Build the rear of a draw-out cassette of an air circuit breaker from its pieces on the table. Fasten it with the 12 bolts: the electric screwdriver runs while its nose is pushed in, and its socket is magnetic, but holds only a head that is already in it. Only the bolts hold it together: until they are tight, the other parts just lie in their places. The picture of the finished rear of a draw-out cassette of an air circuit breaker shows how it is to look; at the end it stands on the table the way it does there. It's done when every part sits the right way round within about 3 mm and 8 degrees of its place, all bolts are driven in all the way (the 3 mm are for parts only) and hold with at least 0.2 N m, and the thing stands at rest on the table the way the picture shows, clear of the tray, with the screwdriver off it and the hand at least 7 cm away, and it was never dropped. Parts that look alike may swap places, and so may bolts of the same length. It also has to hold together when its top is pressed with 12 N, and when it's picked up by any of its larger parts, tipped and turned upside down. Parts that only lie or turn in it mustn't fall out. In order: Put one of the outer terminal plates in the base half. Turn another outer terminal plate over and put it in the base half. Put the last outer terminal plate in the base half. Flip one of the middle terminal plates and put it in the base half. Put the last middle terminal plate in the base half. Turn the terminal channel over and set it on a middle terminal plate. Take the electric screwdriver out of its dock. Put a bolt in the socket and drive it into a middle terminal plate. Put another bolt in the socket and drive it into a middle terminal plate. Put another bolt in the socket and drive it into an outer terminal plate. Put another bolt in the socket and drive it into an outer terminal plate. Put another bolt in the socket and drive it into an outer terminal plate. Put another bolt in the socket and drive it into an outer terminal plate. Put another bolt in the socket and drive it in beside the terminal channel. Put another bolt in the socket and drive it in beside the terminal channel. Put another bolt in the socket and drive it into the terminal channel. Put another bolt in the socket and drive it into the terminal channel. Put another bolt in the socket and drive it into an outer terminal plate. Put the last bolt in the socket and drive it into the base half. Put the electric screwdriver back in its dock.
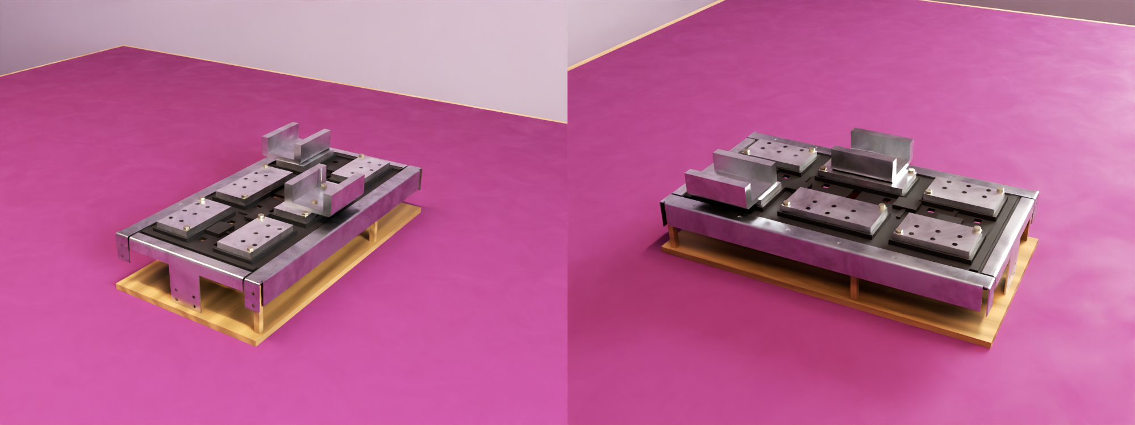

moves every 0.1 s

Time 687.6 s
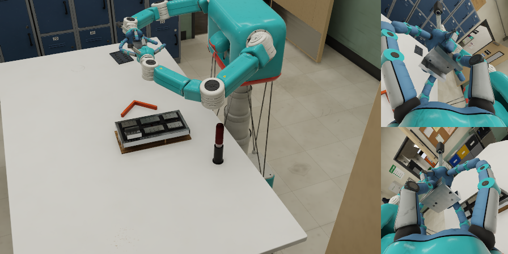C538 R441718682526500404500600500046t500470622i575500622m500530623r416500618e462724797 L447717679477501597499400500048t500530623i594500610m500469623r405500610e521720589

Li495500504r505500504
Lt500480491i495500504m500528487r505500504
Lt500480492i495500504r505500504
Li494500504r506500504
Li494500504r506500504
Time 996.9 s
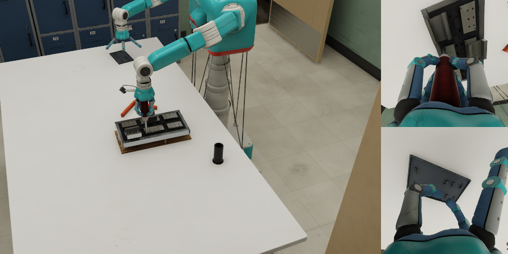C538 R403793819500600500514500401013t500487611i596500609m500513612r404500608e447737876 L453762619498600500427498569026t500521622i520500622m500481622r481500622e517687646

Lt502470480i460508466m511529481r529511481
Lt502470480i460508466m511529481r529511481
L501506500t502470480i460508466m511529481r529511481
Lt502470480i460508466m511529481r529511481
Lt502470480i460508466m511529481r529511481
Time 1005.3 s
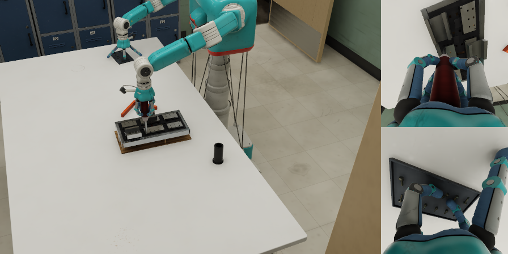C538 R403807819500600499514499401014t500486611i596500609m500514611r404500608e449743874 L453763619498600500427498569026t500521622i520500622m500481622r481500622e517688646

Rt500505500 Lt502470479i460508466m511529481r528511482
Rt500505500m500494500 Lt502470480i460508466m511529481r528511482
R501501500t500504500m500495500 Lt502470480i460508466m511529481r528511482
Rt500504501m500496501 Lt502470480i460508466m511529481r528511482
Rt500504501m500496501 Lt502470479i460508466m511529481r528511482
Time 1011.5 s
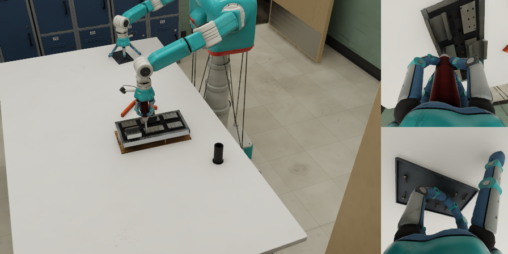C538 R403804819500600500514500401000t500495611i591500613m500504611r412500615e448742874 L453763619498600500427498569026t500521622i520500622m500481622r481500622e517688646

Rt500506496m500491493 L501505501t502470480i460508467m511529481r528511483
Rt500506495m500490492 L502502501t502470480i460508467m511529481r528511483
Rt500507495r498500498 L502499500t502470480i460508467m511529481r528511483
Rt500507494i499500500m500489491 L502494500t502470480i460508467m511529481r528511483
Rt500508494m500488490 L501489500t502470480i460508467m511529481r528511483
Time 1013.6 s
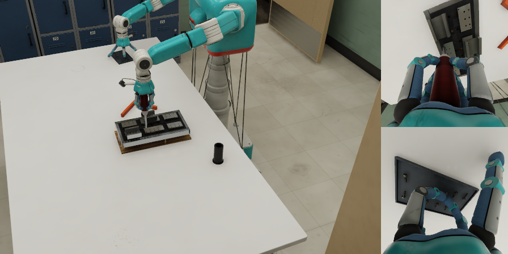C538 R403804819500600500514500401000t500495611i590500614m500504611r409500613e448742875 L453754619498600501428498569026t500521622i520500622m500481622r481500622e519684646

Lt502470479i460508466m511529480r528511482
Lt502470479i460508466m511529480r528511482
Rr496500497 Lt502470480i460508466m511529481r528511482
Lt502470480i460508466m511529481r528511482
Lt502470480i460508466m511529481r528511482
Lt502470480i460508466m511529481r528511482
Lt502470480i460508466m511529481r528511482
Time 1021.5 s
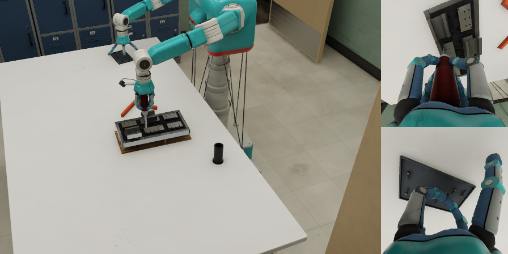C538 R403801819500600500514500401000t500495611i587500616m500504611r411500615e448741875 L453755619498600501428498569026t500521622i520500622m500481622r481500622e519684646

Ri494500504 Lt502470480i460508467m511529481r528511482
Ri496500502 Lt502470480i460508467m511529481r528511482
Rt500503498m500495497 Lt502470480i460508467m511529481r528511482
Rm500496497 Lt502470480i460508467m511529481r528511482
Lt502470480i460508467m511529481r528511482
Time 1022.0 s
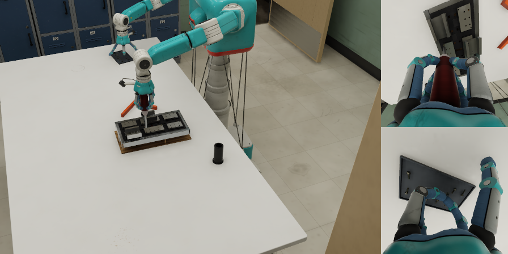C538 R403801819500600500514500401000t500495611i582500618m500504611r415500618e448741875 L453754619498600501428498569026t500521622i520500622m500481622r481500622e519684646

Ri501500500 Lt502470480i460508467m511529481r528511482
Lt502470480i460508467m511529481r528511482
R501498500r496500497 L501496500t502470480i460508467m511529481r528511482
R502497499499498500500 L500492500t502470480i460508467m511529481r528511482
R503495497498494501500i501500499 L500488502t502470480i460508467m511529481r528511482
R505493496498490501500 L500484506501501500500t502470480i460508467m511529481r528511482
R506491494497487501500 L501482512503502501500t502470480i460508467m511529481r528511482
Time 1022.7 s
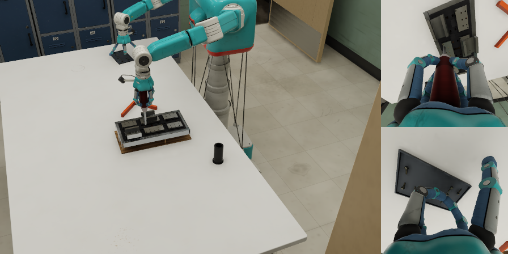C538 R404799817500600497525497403000t500495611i583500618m500504611r414500617e448740876 L452750620498600502428497570026t500521622i520500622m500481622r481500622e519682646

R507490492496484501500 L501483520505503501500t502470480i460508467m511529481r528511482
R508489491495482501500 L502487530507504501500t502470480i460508467m511529481r528511482
R508488491495482502500 L503493539509506501500t502470480i460508467m511529481r528511482
R507488491496482502500 L503498544510507502500t502470480i460508467m511529481r528511482e509495497
R507488491496482501500 L502499546511507502500t502470480i460508467m511529481r528511482
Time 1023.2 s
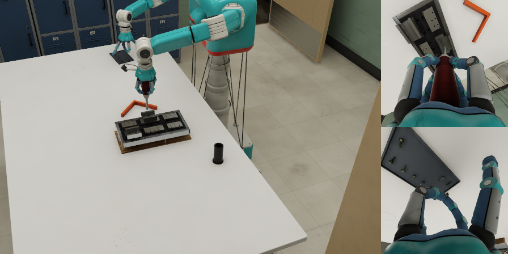C538 R408794811499599489555491417000t500495611i584500618m500504611r414500617e448738878 L453747640497598517436484575026t500521622i520500622m500481622r481500622e524679645

R507489491495482502500 L501498546511507502500t502470480i460508467m511529481r528511482
R507491492495482503500 L501499546511507503500t502470480i460508467m511529481r528511482
R508490491496482503500 L501498546511506503500t502470480i460508467m511529481r528511482
R508490491496483503500 L502497546511506503500t502470480i460508467m511529481r528511482
R508491491496483504500 L502497546511507504500t502470480i460508467m511529481r528511482e500500500
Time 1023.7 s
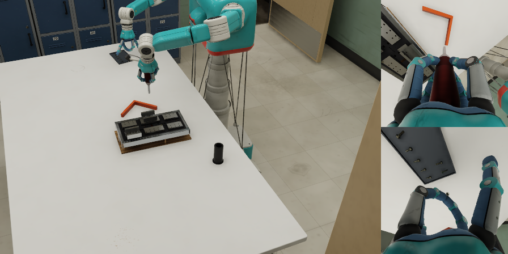C538 R411789806499598481580489441000t500495611i584500618m500504611r414500617e448736880 L453747666495593538447466578026t500521622i520500622m500481622r481500622e526679644

R508491491495482504500 L502497547511507504500t502470480i460508467m511529481r528511482
R508491491495482504500 L502497548511506504500t502470480i460508467m511529481r528511482
R507491492496483504500 L502498548511506504500t502470480i460508467m511529481r528511482
R507492492496483504500 L502498547511506504500t502470480i460508467m511529481r528511482
R507492491495483505500 L501498547511506505500t502470480i460508467m511529481r528511482e492505501
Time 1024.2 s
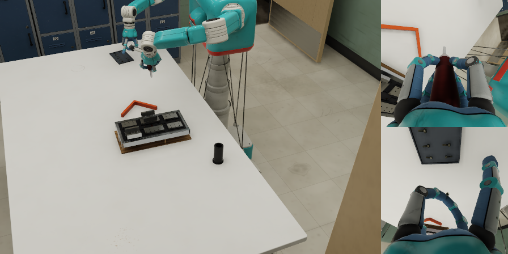C538 R415786801499596472596493472000t500495611i584500618m500504611r414500617e448735881 L454747692494583556459447574026t500521622i520500622m500481622r481500622e525681644

R508493491496483505500 L501499546511506505500t502470480i460508467m511529481r528511482
R508493490496483506500 L502498545511505506500t502470480i460508467m511529481r528511482
R508492490495483506500 L503499543511505505500t502470480i460508467m511529481r528511482
R507492491495483506500 L502500540509504505500t502470480i460508467m511529481r528511482
R507493491496483507500 L501502535507503504500t502470480i460508467m511529481r528511482e488507504
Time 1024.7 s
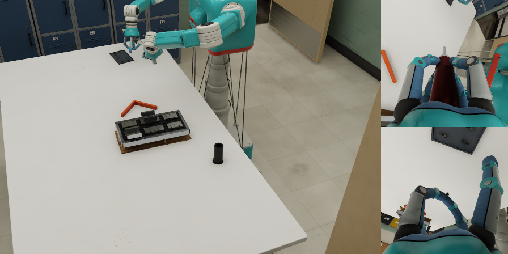C538 R419782795499593464600503504000t500495611i584500618m500504611r414500617e448735881 L455748716493570571471430566026t500521622i520500622m500481622r481500622e519686645

R507493491496483507500 L501502525505502503500t502470480i460508467m511529481r528511482
R508493491496483507500 L501501516503502502500t502470480i460508467m511529481r528511482
R508493491496483507500 L501501509t502470480i460508467m511529481r528511482
R507494491495484507500 L501500504t502470480i460508467m511529481r528511482
R507495491495484508500 L501499501t502470480i460508467m511529481r528511482
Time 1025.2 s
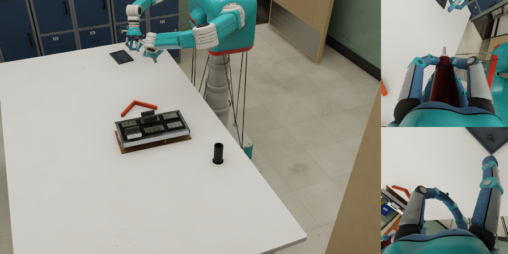C538 R422780790499590456592518534000t500495611i584500618m500504611r414500617e448735881 L455750723493567574475427564026t500521622i520500622m500481622r481500622e516689646

R508496490496484508500 Lt502470480i460508467m511529481r528511482
R508496490496484508500 Lt502470480i460508467m511529481r528511482
R508495490495484509500 Lt502470480i460508467m511529481r528511482
R508495491495484509500 Lt502470480i460508467m511529481r528511482
R508495492496485509500 Lt502470480i460508467m511529481r528511482
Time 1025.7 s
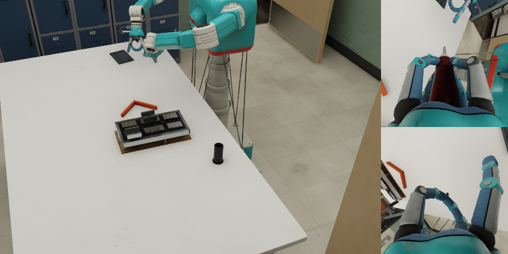C538 R426778785499586449573536558000t500495611i584500618m500504611r413500616e448735881 L455750723493567574475427564026t500521622i520500622m500481622r481500622e516689646

R507495492496485509500 Lt502470480i460508467m511529481r528511482
R507495492496485510500 Lt502470480i460508467m511529481r528511482
R507496491496485510500 Lt502470480i460508467m511529481r528511482
R507496491496485510500 Lt502470480i460508467m511529481r528511482
R507496490495485511500 Lt502470480i460508467m511529481r528511482
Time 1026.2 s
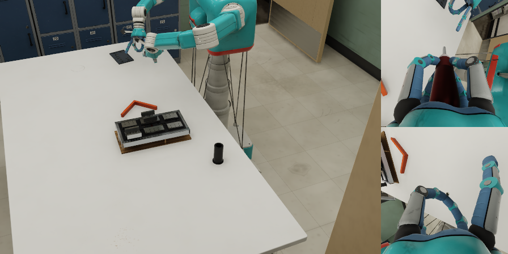C538 R429777779498582442546552572000t500495611i584500618m500504611r413500616e448736880 L455750723493567574475427564026t500521622i520500622m500481622r481500622e516689646

R508496490495486511500 Lt502470480i460508467m511529481r528511482
R509496491496486511500 Lt502470480i460508467m511529481r528511482
R508496491496486511500 Lt502470480i460508467m511529481r528511482
R507496491496486511500 Lt502470480i460508467m511529481r528511482
R507497491495486511500 Lt502470480i460508467m511529481r528511482
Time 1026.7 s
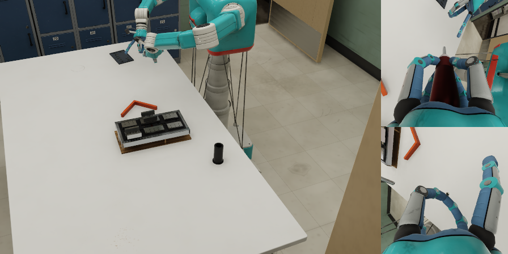C538 R433776774498576436513564576000t500495611i584500618m500504611r413500616e448736880 L455750723493567574475427564026t500521622i520500622m500481622r481500622e516689646

R507497491495486512500 Lt502470480i460508467m511529481r528511482
R508497491496487512500 Lt502470480i460508467m511529481r529511482
R508496491496487513500 Lt502470480i460508467m511529481r529511482
R508497491496487513500 Lt502470480i460508467m511529481r528511482
R508497491496487513500 Lt502470480i460508467m511529481r528511482
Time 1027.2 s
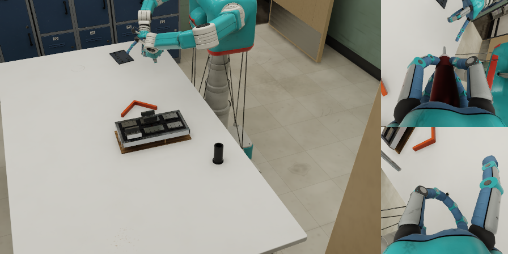C538 R437775768498571429479569569000t500495611i584500618m500504611r413500616e448737878 L455750723493567574475427564026t500521622i520500622m500481622r481500622e516689646

R508497491495487513500 Lt502470480i460508467m511529481r528511482
R508497492496488513500 Lt502470480i460508467m511529481r528511482
R507497492496488513500 Lt502470480i460508467m511529481r528511482
R507497491496488513500 Lt502470480i460508467m511529481r528511482
R507498491496489514500e498498496 Lt502470480i460508467m511529481r528511482
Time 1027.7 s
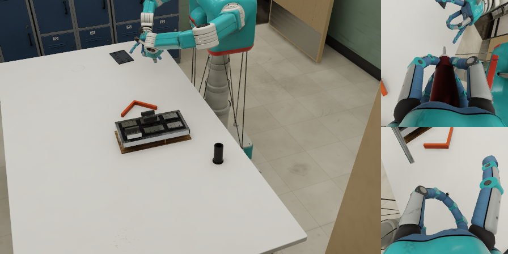C538 R440774763498565424447564556000t500495611i584500618m500504611r413500616e447738877 L455750723493567574475427564026t500521622i520500622m500481622r481500622e516689646

R508498491495489514500 Lt502470480i460508467m511529481r528511482
R508499491495489514500 Lt502470480i460508467m511529481r528511482
R508499491496489514500 Lt502470480i460508467m511529481r528511482
R508498490496489515500 Lt502470480i460508467m511529481r528511482
R507497490496489515500 Lt502470480i460508467m511529481r528511482
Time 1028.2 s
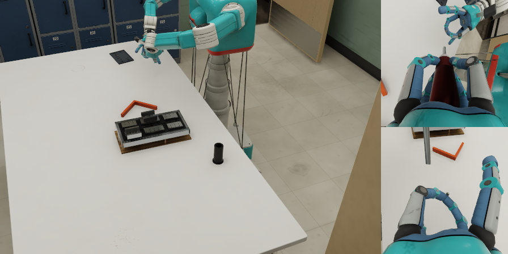C538 R444774758498557418421549537000t500495611i584500618m500504611r413500616e447738874 L455750723493567574475427564026t500521622i520500622m500481622r481500622e516689646

R507498491496490515500 Lt502470480i460508467m511529481r528511482
R508498491496490515500 Lt502470480i460508467m511529481r528511482
R509498491496490515500 Lt502470480i460508467m511529481r528511482
R507498491496491516500 Lt502470480i460508467m511529481r528511482
R507499491496491516500 Lt502470480i460508467m511529481r528511482
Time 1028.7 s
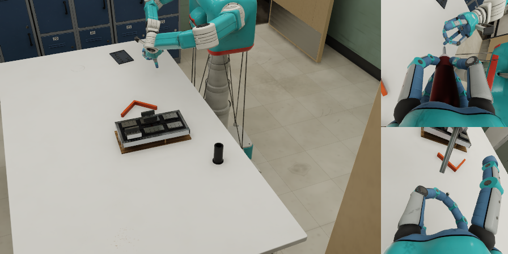C538 R448774752497551414405525518000t500495611i584500618m500504611r413500616e446739871 L455750723493567574475427564026t500521622i520500622m500481622r481500622e516689646

R508499491495491515500 Lt502470480i460508467m511529481r528511482
R507498492496492514500 Lt502470480i460508467m511529481r528511482
R506500493497493513500 Lt502470480i460508467m511529481r528511482
R505499494497494511500 Lt502470480i460508467m511529481r528511482
R504498496498496507500 Lt502470480i460508467m511529481r528511482
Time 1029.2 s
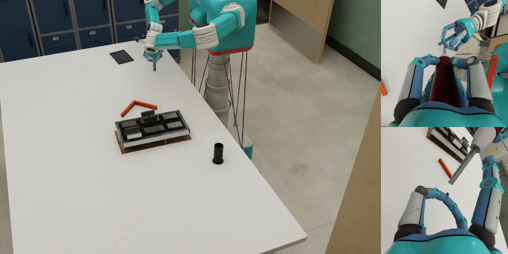C538 R451774748498544410400503503000t500495611i584500618m500504611r413500616e446741868 L455750723493567574475427564026t500521622i520500622m500481622r481500622e516689646

R502498498499498504500 Lt502470480i460508467m511529481r529511482
Lt502470480i460508467m511529481r529511482
R501499500 Lt502470480i460508467m511529481r528511482
Lt502470480i460508467m511529481r528511482
Lt502470480i460508467m511529481r528511482
Lt502470480i460508467m511529481r529511482
Lt502470480i460508467m511529481r529511482
Lt502470480i460508467m511529481r529511482
Lt502470480i460508467m511529481r528511482
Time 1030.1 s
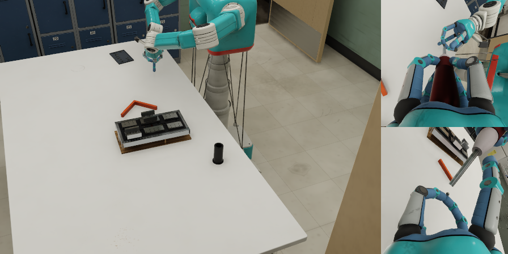C538 R451774748498544410400500502000t500495611i584500618m500504611r413500616e447741867 L455750723493567574475427564026t500521622i520500622m500481622r481500622e516689646

Rm500497498 Lt502470480i460508467m511529481r528511482
Lt502470480i460508467m511529481r529511482
Lt502470480i460508467m511529481r529511482
Rt500503497 Lt502470480i460508467m511529481r529511482
Lt502470480i460508467m511529481r529511482
Lt502470480i460508467m511529481r529511481
Lt502470480i460508467m511529481r529511481
Lt502470480i460508467m511529481r528511482
Lt502470480i460508467m511529481r528511482
Lt502470480i460508467m511529481r529511482
Lt502470480i460508467m511529481r529511481
Lt502470480i460508467m511529481r529511481
Lt502470480i460508467m511529481r529511481
Lt502470480i460508467m511529481r528511482
Lt502470480i460508467m511529481r528511482
Lt502470480i460508467m511529481r529511481
Lt502470480i460508467m511529481r529511481
Lt502470480i460508467m511529481r529511481
Lt502470480i460508467m511529481r529511481
Lt502470480i460508467m511529481r529511481
Lt502470480i460508467m511529481r529511481
Lt502470480i460508467m511529481r529511481
Lt502470480i460508467m511529481r529511481
Lt502470480i460508467m511529481r529511481
Lt502470480i460508467m511529481r529511481
Lt502470480i460508467m511529481r529511481
Lt502470480i460508467m511529481r529511481
Lt502470480i460508467m511529481r529511481
Lt502470480i460508467m511529481r529511481
Lt502470480i460508467m511529481r529511481
Lt502470480i460508467m511529481r529511481
Lt502470480i460508467m511529481r529511481
Lt502470480i460508467m511529481r529511481
Lt502470480i460508467m511529481r529511481
Lt502470480i460508467m511529481r529511481
Lt502470480i460508467m511529481r529511481
Lt502470480i460508467m511529481r529511481
Lt502470480i460508467m511529481r529511481
Lt502470480i460508467m511529481r529511481
Lt502470480i460508467m511529481r529511481
Lt502470480i460508467m511529481r529511481
Lt502470480i460508467m511529481r529511481
Lt502470480i460508467m511529481r529511481
Lt502470480i460508467m511529481r529511481
Lt502470480i460508467m511529481r529511481
Lt502470480i460508467m511529481r529511481
Lt502470480i460508467m511529481r529511481
Lt502470480i460508467m511529481r529511481
Lt502470480i460508467m511529481r529511481
Lt502470480i460508467m511529481r529511481
Lt502470480i460508467m511529481r529511481
Lt502470480i460508467m511529481r529511481
Lt502470480i460508467m511529481r529511481
Lt502470480i460508467m511529481r529511481
Lt502470480i460508467m511529481r529511481
Lt502470480i460508467m511529481r529511481
Lt502470480i460508467m511529481r529511481
Lt502470480i460508467m511529481r529511481
Lt502470480i460508467m511529481r529511481
Lt502470480i460508467m511529481r529511481
Lt502470480i460508467m511529481r529511481
Lt502470480i460508467m511529481r529511481
Lt502470480i460508467m511529481r529511481
Lt502470480i460508467m511529481r529511481
Lt502470480i460508467m511529481r529511481
Lt502470480i460508467m511529481r529511481
Lt502470480i460508467m511529481r529511481
Lt502470480i460508467m511529481r529511481
Lt502470480i460508467m511529481r529511481
Lt502470480i460508467m511529481r529511481
Lt502470480i460508467m511529481r529511481
Lt502470480i460508467m511529481r529511481
Lt502470480i460508467m511529481r529511481
Lt502470480i460508467m511529481r529511481
Lt502470480i460508467m511529481r529511481
Lt502470480i460508467m511529481r529511481
R502497499t500503498i501500499m500498499r497500498 Lt502470480i460508467m511529481r529511481
R503495497500500501500i502500499 Lt502470480i460508467m511529481r529511481
R503494495500501501500t500502498i503500498m500499499r496500497 Lt502470480i460508467m511529481r529511481
R503494495i504500498 Lt502470480i460508467m511529481r529511481
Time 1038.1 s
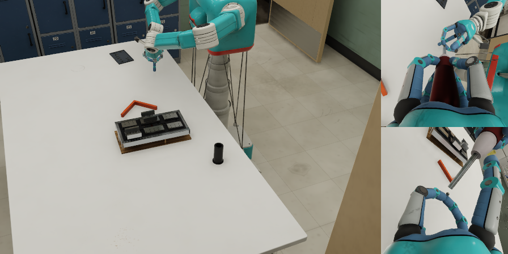C538 R452773746497544410400500503000t500495611i586500616m500504611r410500614e447742866 L455750723493567574475427564026t500521622i520500622m500481622r481500622e516689646

R503495496500501501500i504500498r497500498 Lt502470480i460508467m511529481r529511481
R501495498t500502499i503500498m500499500 Lt502470480i460508467m511529481r529511481
Ri502500498r498500498 Lt502470480i460508467m511529481r529511481
R501497499i503500497 Lt502470480i460508467m511529481r529511481
Rt500501499i505500496 Lt502470480i460508467m511529481r529511481
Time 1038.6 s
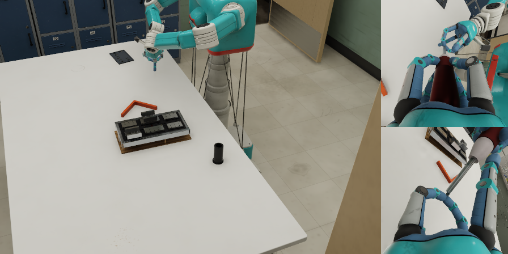C538 R452772745496544410400499504000t500495611i588500615m500505611r409500613e447743865 L455750723493567574475427564026t500521622i520500622m500481622r481500622e516689646

R501498499r497500497 Lt502470480i460508467m511529481r529511481
R501498499501500500500 Lt502470480i460508467m511529481r529511481
Lt502470480i460508467m511529481r529511481
R502499499502500500500 Lt502470480i460508467m511529481r529511481
R502499499503500500500 Lt502470480i460508467m511529481r529511481
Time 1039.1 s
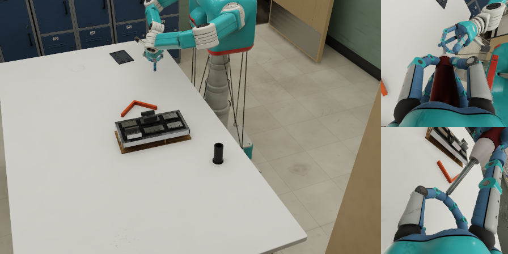C538 R452772744496545411400499504000t500495612i592500612m500505611r410500614e446742864 L455750723493567574475427564026t500521622i520500622m500481622r481500622e516689646

R501498500503500501500i502500498 Lt502470480i460508467m511529481r529511481
R501498500504499501500 Lt502470480i460508467m511529481r529511481
R501498500505499501500 Lt502470480i460508467m511529481r529511481
R500497500505500501500 Lt502470480i460508467m511529481r529511481
R501497500505500501500 Lt502470480i460508467m511529481r529511481
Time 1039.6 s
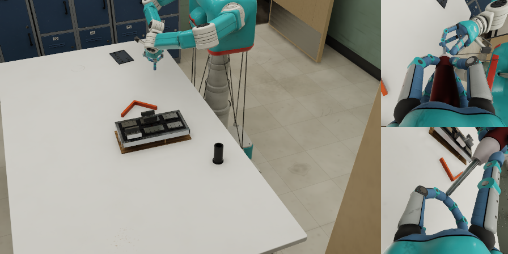C538 R452772744496552415400497503000t500495612i591500613m500505611r410500614e444739861 L455750722493567574475428564026t500521622i520500622m500481622r481500622e516688646

R501497500505499501500 Lt502470480i460508467m511529481r529511481
R501497500504499501500 Lt502470480i460508467m511529481r529511481
R501497500503500500500 Lt502470480i460508467m511529481r529511481
R501497500503500500500 Lt502470480i460508467m511529481r529511481
Lt502470480i460508467m511529481r529511481
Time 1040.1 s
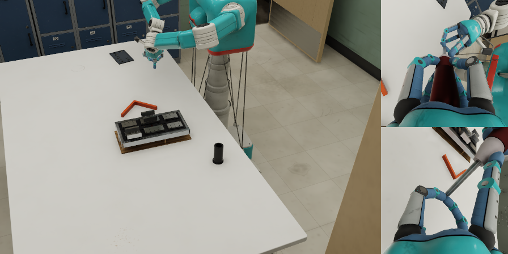C538 R452772744496558419400496502000t500495612i591500613m500505611r410500614e441735859 L455750723493567574475428564026t500521622i520500622m500481622r481500622e516688646

R501497500501500501500 Lt502470480i460508467m511529481r529511481
R501497500501500501500 Lt502470480i460508467m511529481r529511481
Lt502470480i460508467m511529481r529511481
R500498500 Lt502470480i460508467m511529481r529511481
Lt502470480i460508467m511529481r529511481
R501499500 Lt502470480i460508467m511529481r529511481
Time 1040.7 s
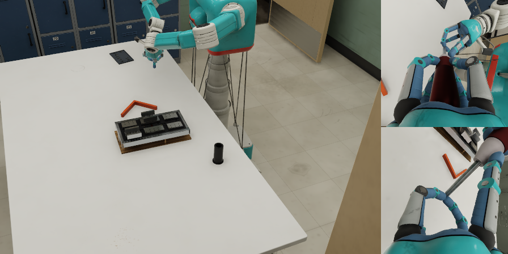C538 R452771744496559420400496502000t500494612i591500613m500505612r410500614e441734858 L455750722493567574475427564026t500521622i520500622m500481622r481500622e516688646

R501499499 Lt502470480i460508467m511529481r529511481
R501499499 Lt502470480i460508467m511529481r529511481
Lt502470480i460508467m511529481r529511481
Lt502470480i460508467m511529481r529511481
R501498500 Lt502470480i460508467m511529481r529511481
R501497501 Lt502470480i460508467m511529481r529511481
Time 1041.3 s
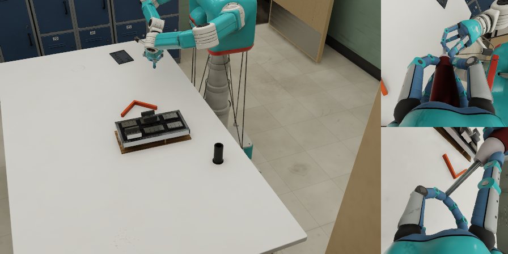C538 R452771744496559420400496502000t500494612i591500613m500505612r410500614e441734858 L455750722493567574474428564026t500521622i520500622m500481622r481500622e516688646

Lt502470480i460508467m511529481r529511481
R501498501500500500500 Lt502470480i460508467m511529481r529511481
Lt502470480i460508467m511529481r529511481
R500499502 Lt502470480i460508467m511529481r529511481
R500500502499500500500 Lt502470480i460508467m511529481r529511481
R501501503 Lt502470480i460508467m511529481r529511481
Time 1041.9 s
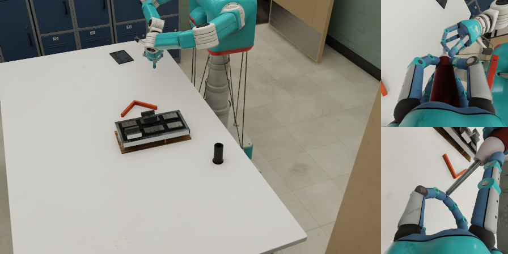C538 R452772745496558419400496502000t500494612i591500613m500505612r410500614e441734859 L455750723493567574475427564026t500521622i520500622m500481622r481500622e516689646

R501501504499500500500 Lt502470480i460508467m511529481r529511481
R501501504 Lt502470480i460508467m511529481r529511481
R501502505 Lt502470480i460508467m511529481r529511481
R500502505 Lt502470480i460508467m511529481r529511481
R500501504m500498498 Lt502470480i460508467m511529481r529511481
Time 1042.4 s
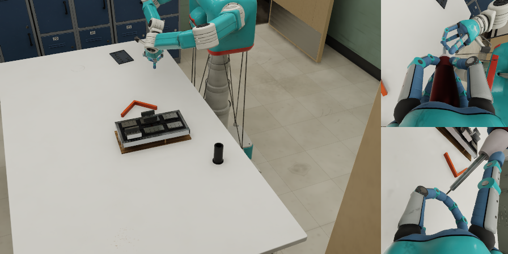C538 R452773747496558419400496502000t500495611i591500613m500504612r410500614e442736862 L455750723493567574475427564026t500521622i520500622m500481622r481500622e516689646

Lt502470480i460508467m511529481r529511481
R501499500 Lt502470480i460508467m511529481r529511481
Lt502470480i460508467m511529481r529511481
Lt502470480i460508467m511529481r529511481
Lt502470480i460508467m511529481r529511481
Lt502470480i460508467m511529481r529511481
Lt502470480i460508467m511529481r529511481
Lt502470480i460508467m511529481r529511481
Lt502470480i460508467m511529481r529511481
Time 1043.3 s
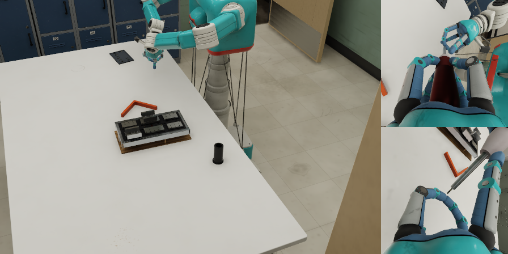C538 R452774747496558419400496502000t500495611i591500613m500504611r410500614e442736862 L455750723493567574475427564026t500521622i520500622m500481622r481500622e516689646

Lt502470480i460508467m511529481r529511481
Lt502470480i460508467m511529481r529511481
Lt502470480i460508467m511529481r529511481
Lt502470480i460508467m511529481r529511481
Lt502470480i460508467m511529481r529511481
Lt502470480i460508467m511529481r529511481
Lt502470480i460508467m511529481r529511481
Lt502470480i460508467m511529481r529511481
Lt502470480i460508467m511529481r529511481
Lt502470480i460508467m511529481r529511481
Lt502470480i460508467m511529481r529511481
Lt502470480i460508467m511529481r529511481
Lt502470480i460508467m511529481r529511481
Lt502470480i460508467m511529481r529511481
Lt502470480i460508467m511529481r529511481
Rr496500497 Lt502470480i460508467m511529481r529511481
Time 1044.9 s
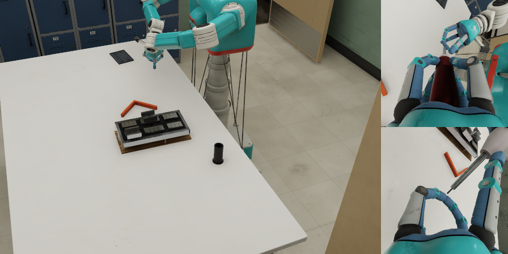C538 R452774747496558419400496502000t500495611i592500613m500504611r410500614e442736862 L455750723493567574475427564026t500521622i520500622m500481622r481500622e516689646

Lt502470480i460508467m511529481r529511481
Lt502470480i460508467m511529481r529511481
Lt502470480i460508467m511529481r529511481
Lt502470480i460508467m511529481r529511481
Lt502470480i460508467m511529481r529511481
Lt502470480i460508467m511529481r529511481
Lt502470480i460508467m511529481r529511481
Lt502470480i460508467m511529481r529511481
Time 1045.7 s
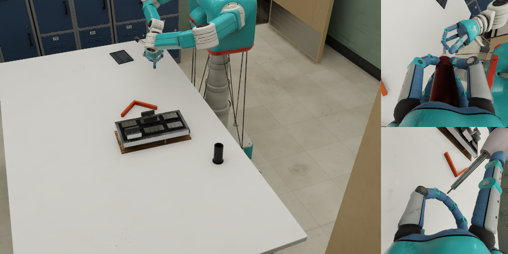C538 R452774747496558419400496502000t500495611i592500612m500504611r406500611e442736862 L455750723493567574475427564026t500521622i520500622m500481622r481500622e516689646

Lt502470480i460508467m511529481r529511481
R501498501i503500497 L501497500t502470480i460508467m511529481r529511481
R501497503t500499500m500500499r499500499 L501496498t502470480i460508467m511529481r529511481
R500495505500501498500t500497500m500504500r498500498 L502494495t502470480i460508467m511529481r529511481
R497495509501505494500t500493500i505500496m500507500 L504493489498499499500t502470480i460508467m511529480r529511481
R494495514503509489500t500495500m500505500r497500497 L507493482496498498500t502470480i460508467m511529480r529511481
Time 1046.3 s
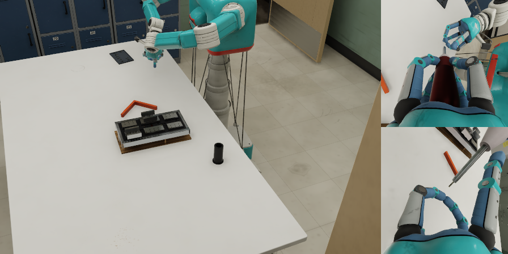C538 R451773750496559419400500505001t500492611i592500612m500507611r406500611e442735864 L455749720493568573474428564026t500521622i520500622m500481622r481500622e517688646

R490496519505515481500t500494500m500506500 L511493473494497497500t502470480i460508467m511529481r529511481
R486497521506521474500 L515494465491495495500t502470480i460508467m511529481r529511481
R482500521507526470500r498500498 L518495461489494494500t502470480i460508467m511529481r529511481
R480502521508528469500m500502501 L519496460488494494500t502470480i460508467m511529480r529511481
R478502522509530469500e501497509 L519497460488494495500t502470480i460508467m511529480r529511481
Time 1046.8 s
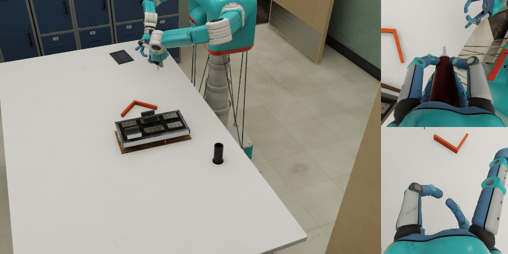C538 R443773761496570428421542545013t500487611i596500609m500513611r407500611e444735872 L463747701494580560462443573026t500521622i520500622m500481622r481500622e530681643

R479500522509532470500 L519497460488494495500t502470480i460508467m511529481r529511481
R479500523508533472500r498500498 L519497459487493495500t502470480i460508467m511529481r529511481e523489499
R479501524508534473500 L519498458487493495500t502470480i460508467m511529481r529511481
R479501523509535474500 L519497458488493495500t502470480i460508467m511529480r529511481
R480501522509536475500r498500498 L519498457488492496500t502470480i460508467m511529480r529511481
